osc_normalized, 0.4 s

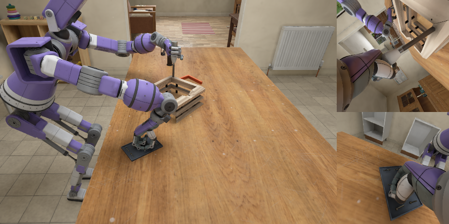R 524 -415 -1, 5 -27 -96, -100 3 -6, 0, tips 18 39 106, 19 54 108, 6 43 74, -10 40 66. L 721 39 249, 94 -32 -7, 32 95 4, 0, tips 36 -65 102, 20 -37 69, 6 -36 69, -9 -32 64. Base. Camera 604 -1086 638, 2 83 -56, 100 -2 1

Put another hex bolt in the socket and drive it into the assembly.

[-0.002, 0.001, 0.009, 0.000, 0.000, 0.000, 1.00, 0.004, 0.015, -0.007, 0.005, -0.007, -0.007, 0.000, 0.000, -0.010, 0.000, -0.003, -0.009, 0.000, 0.000, 0.000, 0.000, 0.000, 0.000, 1.00, 0.000, 0.000, 0.000, 0.000, 0.000, 0.000, -0.009, 0.006, 0.000, 0.000, 0.000, 0.000, 0.000, 0.000, 0.000]
